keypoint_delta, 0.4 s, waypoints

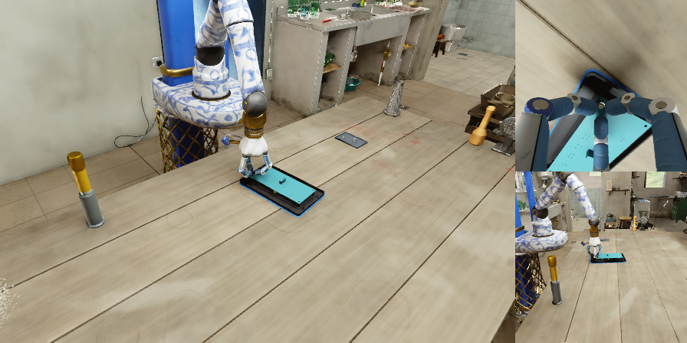R 8 644 919, 0 100 0, 63 0 78, 14, tips 0 -15 132, 13 7 132, -13 8 133. Base. Camera 679, 2 57 82, 100 -4 0

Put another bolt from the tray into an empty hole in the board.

R516454498500501500500501501t500500501i500500500m501500500
